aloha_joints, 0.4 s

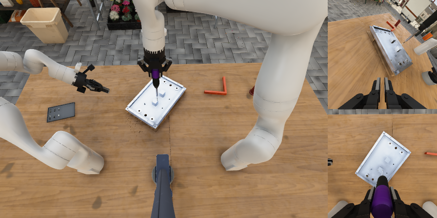R joints 44 22 -7 81 3 76 -51, 369 22 293, 1 1 -100, 0 -100 -1, 31. L joints -60 57 -48 108 -11 54 81, 417 300 119, -6 -80 -59, -78 -33 53, 8. Camera -94 -2 808, 49 -1 -87, -2 -100 0
[-1.051, 0.995, -0.835, 1.884, -0.199, 0.935, 1.418, 0.09, 0.771, 0.392, -0.114, 1.419, 0.045, 1.321, -0.887, 0.36]

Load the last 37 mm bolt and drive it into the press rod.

[-1.016, 0.764, -0.613, 1.895, -0.146, 0.942, 1.117, 0.11, 0.770, 0.394, -0.114, 1.431, 0.044, 1.309, -0.885, 0.01]
